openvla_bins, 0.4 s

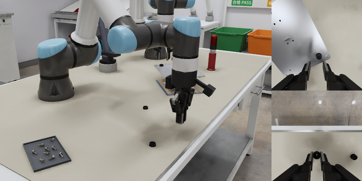R 144 76 890, -1 94 34, -56 28 -78, 18. L 134 -170 1353, -1 94 35, -95 -12 29, 33. Camera 433, 0 -94 -34

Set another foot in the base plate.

126 86 182 128 128 128 30 170 104 169 128 89 114 97
